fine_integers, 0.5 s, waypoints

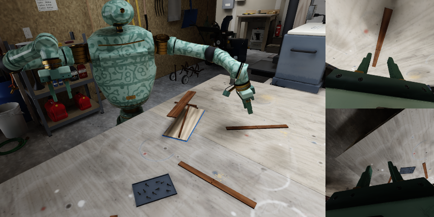R 459 -298 283, 25 3 -97, -18 98 -1, 46. L 584 529 116, 10 32 -94, -95 30 0, 46. Base. Camera 1272 -79 601, -85 21 -48, 28 96 -6
45898,-29843,28268,-2603,28796,127,4605,58393,52877,11567,-16875,22990,2992,4566,0,0,0

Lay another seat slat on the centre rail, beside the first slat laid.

45912,-29849,28260,-2603,28800,127,4605,58510,52578,6034,-16873,22995,2977,4566,10,12,-3
